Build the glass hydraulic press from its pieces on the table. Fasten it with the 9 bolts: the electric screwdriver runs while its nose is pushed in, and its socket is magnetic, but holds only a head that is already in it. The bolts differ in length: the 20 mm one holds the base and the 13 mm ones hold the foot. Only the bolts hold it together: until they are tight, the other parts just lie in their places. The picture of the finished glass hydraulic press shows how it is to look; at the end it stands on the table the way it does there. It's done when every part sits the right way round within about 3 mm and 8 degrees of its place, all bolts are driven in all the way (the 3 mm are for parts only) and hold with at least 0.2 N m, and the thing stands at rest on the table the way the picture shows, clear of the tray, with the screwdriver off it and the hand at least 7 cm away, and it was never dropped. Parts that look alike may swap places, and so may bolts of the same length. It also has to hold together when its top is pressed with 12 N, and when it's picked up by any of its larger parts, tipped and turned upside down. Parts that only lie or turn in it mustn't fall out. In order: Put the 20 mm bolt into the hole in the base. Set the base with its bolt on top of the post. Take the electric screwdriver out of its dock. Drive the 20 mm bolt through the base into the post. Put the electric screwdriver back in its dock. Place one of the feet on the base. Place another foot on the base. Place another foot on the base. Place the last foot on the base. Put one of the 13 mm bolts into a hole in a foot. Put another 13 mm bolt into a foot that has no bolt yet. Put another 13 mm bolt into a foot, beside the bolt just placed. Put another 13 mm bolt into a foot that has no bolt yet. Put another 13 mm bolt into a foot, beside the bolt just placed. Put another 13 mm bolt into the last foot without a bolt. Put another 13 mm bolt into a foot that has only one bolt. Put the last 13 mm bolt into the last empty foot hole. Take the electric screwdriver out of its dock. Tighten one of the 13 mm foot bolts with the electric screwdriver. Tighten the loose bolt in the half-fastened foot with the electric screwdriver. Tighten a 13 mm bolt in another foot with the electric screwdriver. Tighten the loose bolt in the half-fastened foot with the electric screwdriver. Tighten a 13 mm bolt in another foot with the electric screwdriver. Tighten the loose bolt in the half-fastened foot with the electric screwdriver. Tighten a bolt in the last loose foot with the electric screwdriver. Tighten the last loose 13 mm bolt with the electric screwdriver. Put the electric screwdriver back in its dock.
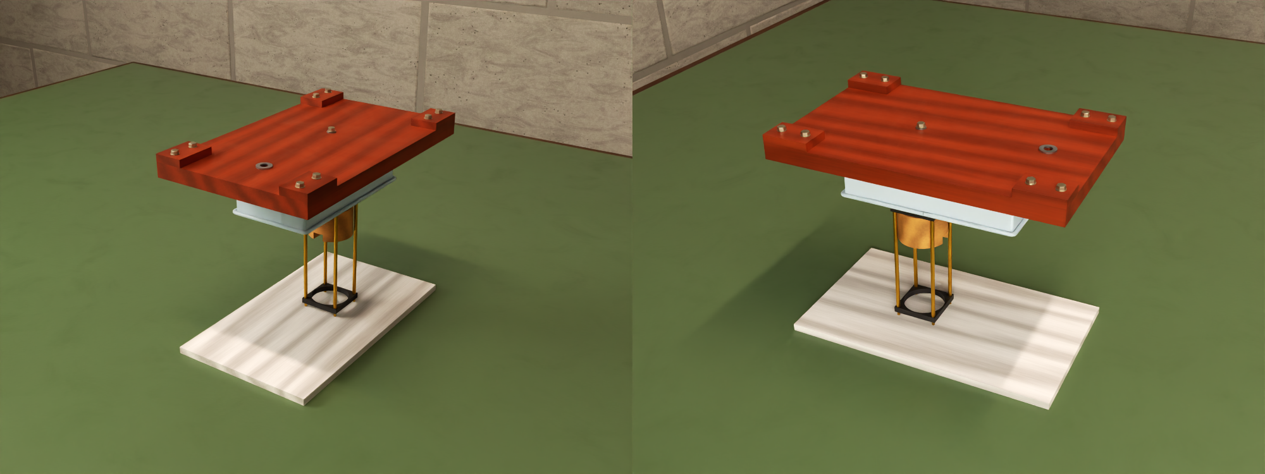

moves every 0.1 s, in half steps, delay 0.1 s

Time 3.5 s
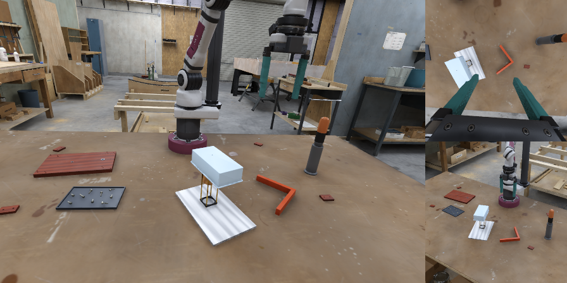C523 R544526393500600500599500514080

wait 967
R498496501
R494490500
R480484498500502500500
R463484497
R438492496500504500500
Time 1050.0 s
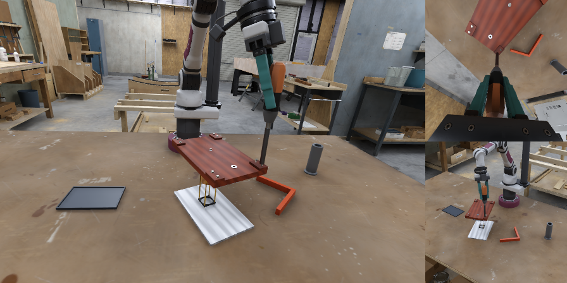C523 R531524357531594485546499589029

R500506500
R500506500
hold
R502506499
R502508499
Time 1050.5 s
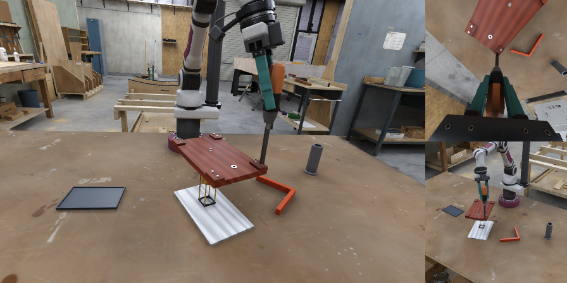C523 R530525357531594485546499589029

hold
hold
hold
hold
hold
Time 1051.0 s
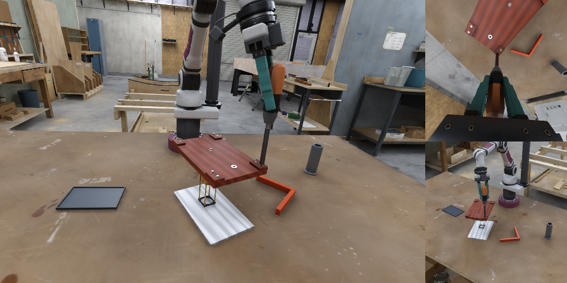C523 R531525357531594485546499589029

R502508499
hold
hold
hold
hold
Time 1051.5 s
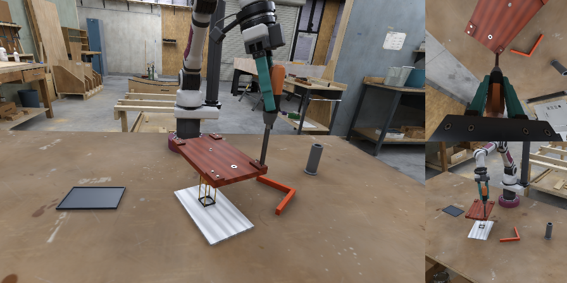C523 R531525357531594485546500589029

hold
hold
R500508500
hold
hold
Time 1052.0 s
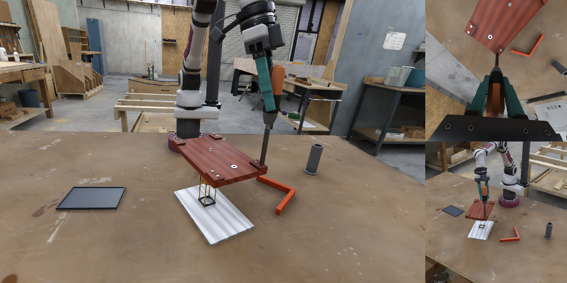C523 R531525357531594485546500589029

hold
R502506499
hold
hold
hold
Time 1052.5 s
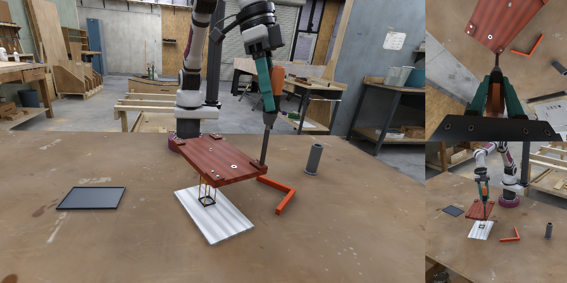C523 R531526357531594485546500589029

R502508499
hold
hold
hold
hold
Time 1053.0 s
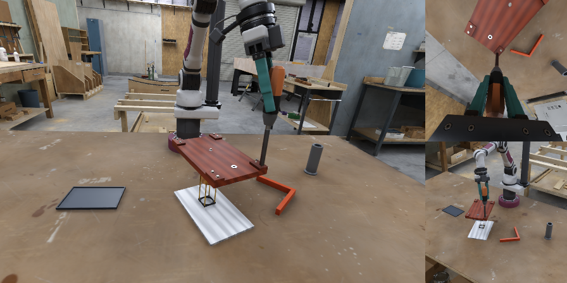C523 R531526357531594485546500589029

hold
hold
hold
hold
R500508500
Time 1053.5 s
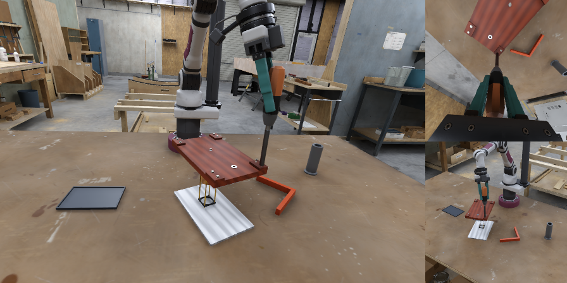C523 R531526357531594485546500589029

hold
hold
R502506499
hold
hold
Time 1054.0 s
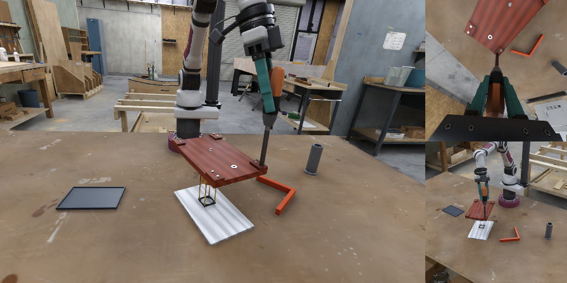C523 R531526357531594485546499589029

hold
R500508500
hold
hold
hold
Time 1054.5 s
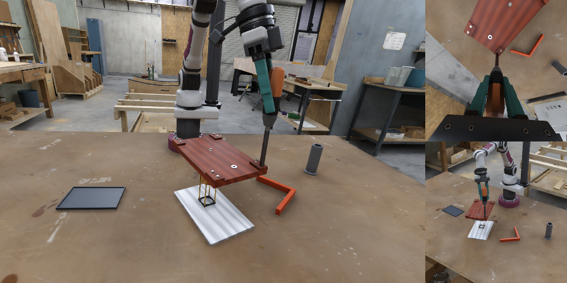C523 R531526357531594485545500589029

hold
hold
hold
hold
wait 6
R502506499
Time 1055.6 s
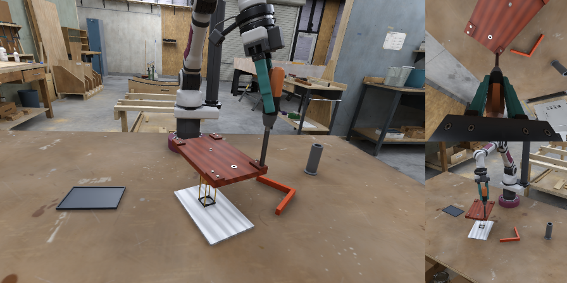C523 R531526357531594484545500589029

R502504499
R502502499
R504500499
R503500497
R504500499
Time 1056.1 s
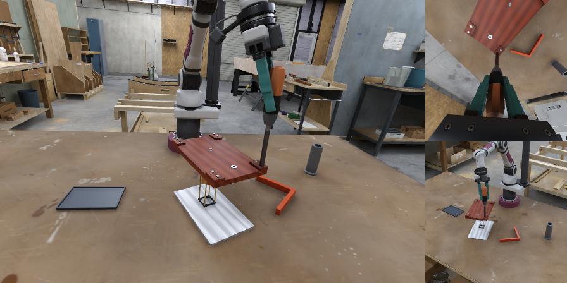C523 R531526357531594485546500589029

hold
R504500499
hold
hold
R503498497
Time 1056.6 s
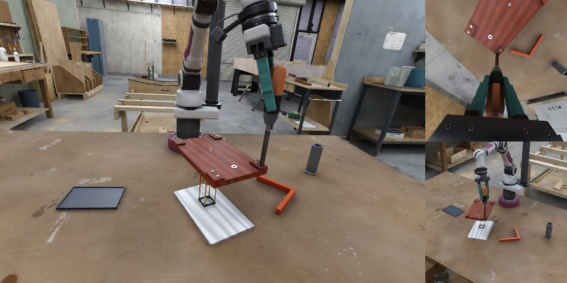C523 R531525357530594485546499589029

hold
R504496499
hold
R504494499
R504492499
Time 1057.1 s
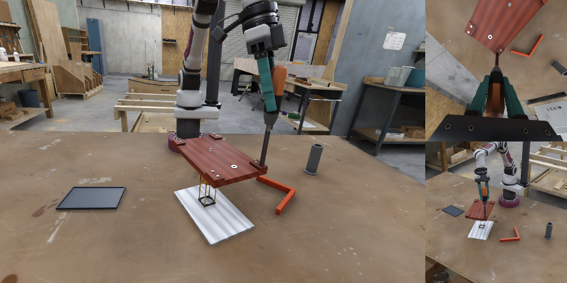C523 R531525357530594485546499589029

R502490499
R502488499
R500490500
hold
hold
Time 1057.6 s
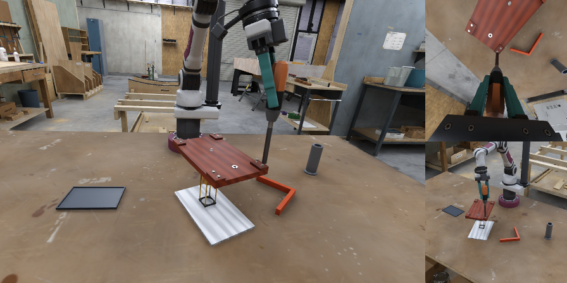C523 R532523356531594485546499589029

hold
hold
hold
hold
hold
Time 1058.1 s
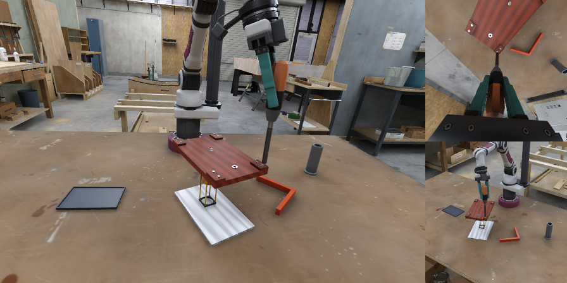C523 R532523356531594485546499589029

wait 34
R500496500
R501494502
R498492507
R496488514
R495488516
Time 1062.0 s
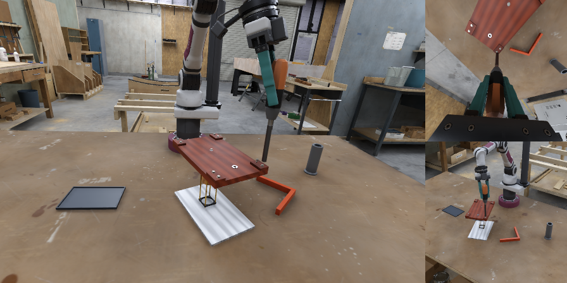C523 R531522357531594485546499589029

R496492514
R497496509
hold
hold
hold
hold
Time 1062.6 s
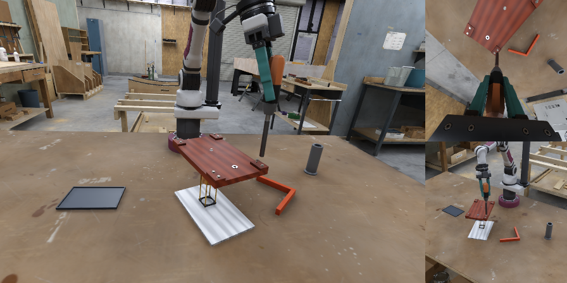C523 R531521360531594485546499589029

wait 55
R499500502
R495502504
R493504504
R490506503
R489506503
hold
